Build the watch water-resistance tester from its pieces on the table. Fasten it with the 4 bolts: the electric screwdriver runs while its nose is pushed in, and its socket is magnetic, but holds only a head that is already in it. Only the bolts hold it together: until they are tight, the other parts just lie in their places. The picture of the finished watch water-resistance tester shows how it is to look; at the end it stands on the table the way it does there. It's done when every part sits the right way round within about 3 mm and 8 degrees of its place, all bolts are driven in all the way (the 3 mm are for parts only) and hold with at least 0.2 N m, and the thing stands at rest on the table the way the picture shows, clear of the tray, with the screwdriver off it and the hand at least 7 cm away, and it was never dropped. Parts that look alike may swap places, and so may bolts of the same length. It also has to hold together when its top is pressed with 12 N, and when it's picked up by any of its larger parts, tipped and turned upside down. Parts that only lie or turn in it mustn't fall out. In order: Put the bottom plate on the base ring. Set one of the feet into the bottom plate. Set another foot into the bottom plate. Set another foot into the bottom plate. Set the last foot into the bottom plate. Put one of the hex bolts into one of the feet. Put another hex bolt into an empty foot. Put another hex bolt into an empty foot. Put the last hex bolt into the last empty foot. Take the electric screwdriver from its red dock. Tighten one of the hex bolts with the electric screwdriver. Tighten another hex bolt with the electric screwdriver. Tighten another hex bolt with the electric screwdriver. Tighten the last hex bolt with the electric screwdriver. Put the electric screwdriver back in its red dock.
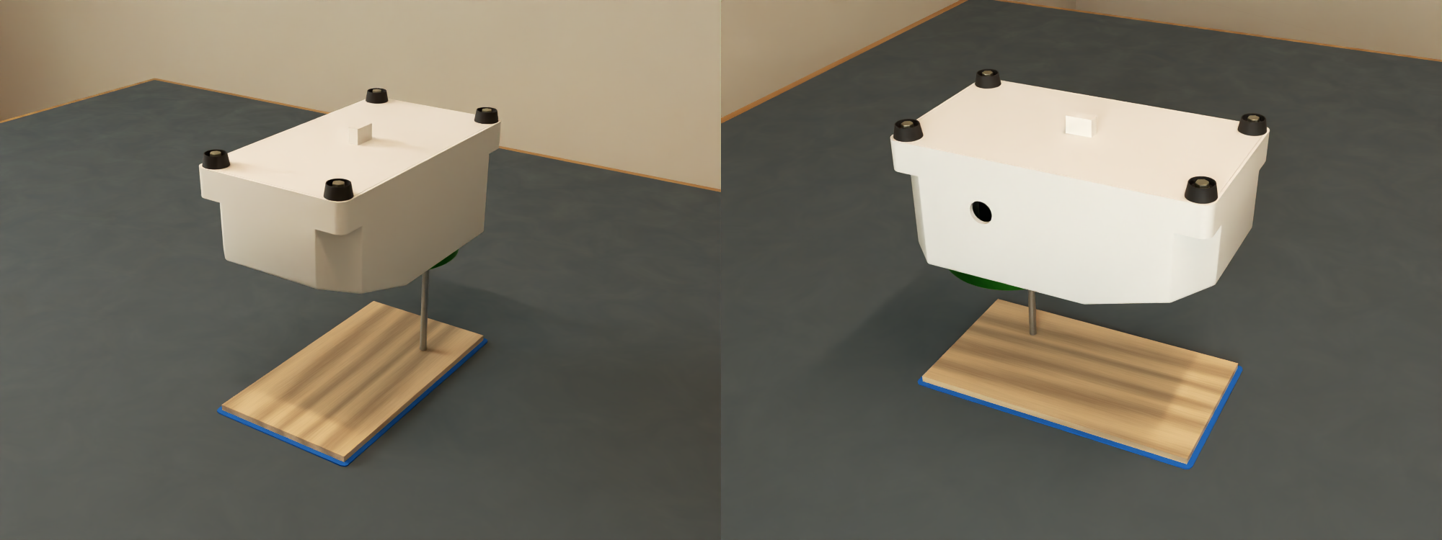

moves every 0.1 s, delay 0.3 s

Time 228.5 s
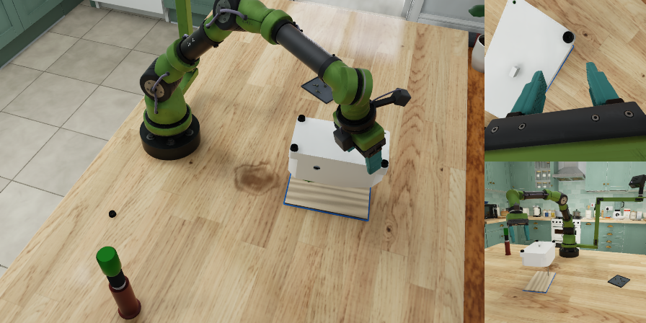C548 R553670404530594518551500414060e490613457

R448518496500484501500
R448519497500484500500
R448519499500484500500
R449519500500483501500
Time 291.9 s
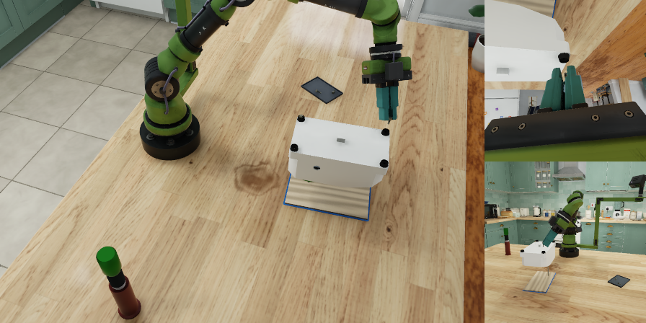C548 R578669435511581442598500518008e496615483

R501510500
R501508501
R500505501
R499504500
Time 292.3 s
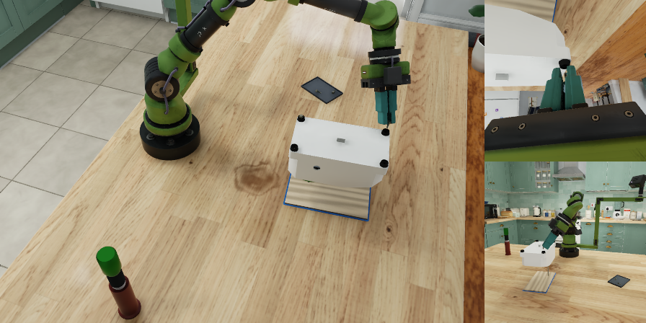C548 R578672435511581442598500518008e496616483

R499503500
R500502500
R501502500
R500502500
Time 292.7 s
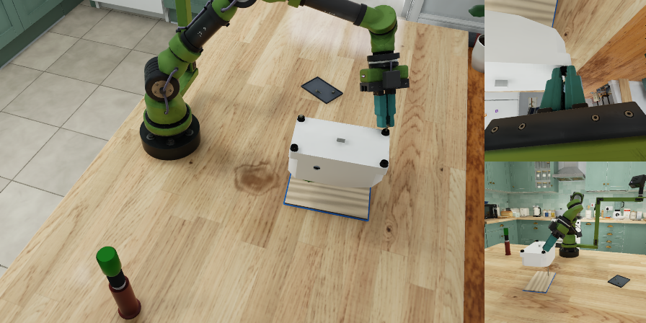C548 R578674435511581442598500518008e496616483

R500502500
R500502500
hold
hold
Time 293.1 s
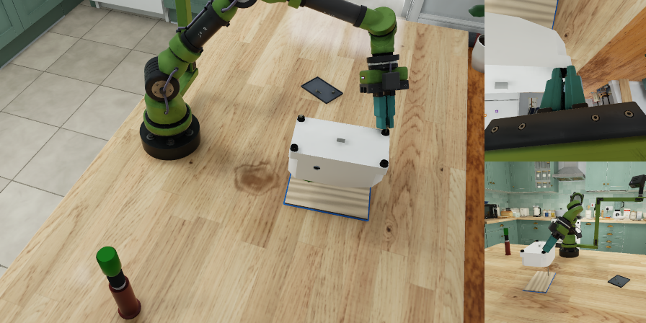C548 R578675435511581442598500518008e497616483

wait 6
R500500500500500500508
hold
hold
hold
hold
hold
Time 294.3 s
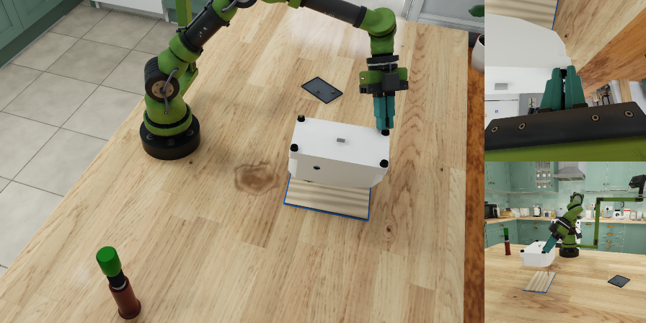C548 R578676435511581442598500518014e497616483

hold
hold
hold
hold
